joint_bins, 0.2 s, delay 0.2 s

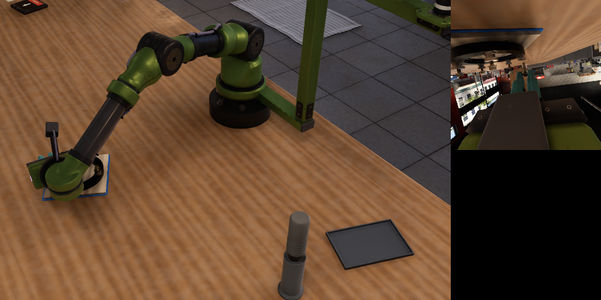R joints -21 68 -2 55 -91 114 -89, 525 -2 69, -6 -90 -44, 100 -8 1, 11. Camera 685 932 802, -44 -64 -63, -83 56 0

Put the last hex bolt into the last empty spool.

128 129 128 128 128 128 129 0
